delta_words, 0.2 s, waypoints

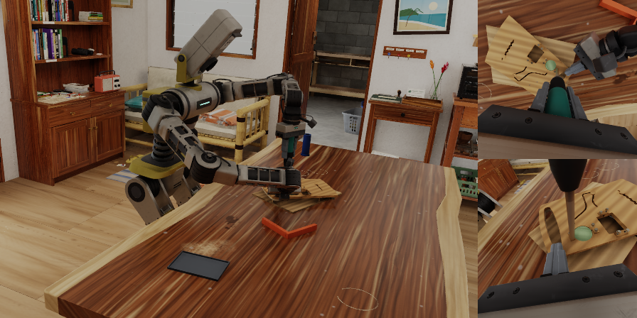R 186 624 1509, -9 58 81, 99 0 12, 0. L 214 479 1539, 1 100 -1, -76 0 -65, 32. Base. Camera 669, 2 31 95, 100 -6 0

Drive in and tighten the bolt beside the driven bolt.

R down 2 tipaway 0 L down 6 tipaway 0 close 32 B500500500
